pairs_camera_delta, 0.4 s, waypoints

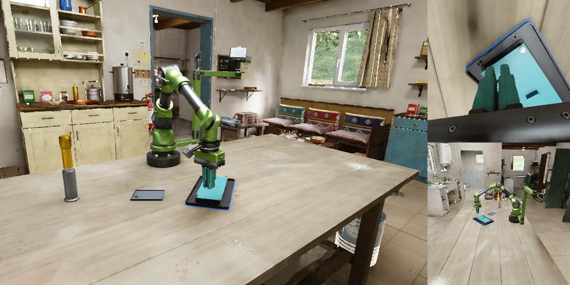R -16 142 867, -2 96 28, -80 -18 57, 8. Camera 438, 3 -97 -25

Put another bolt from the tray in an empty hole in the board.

position x=+28 y=+20 z=-3 rotation rx=+7.7 ry=-9.6 rz=-7.4 grip=-8
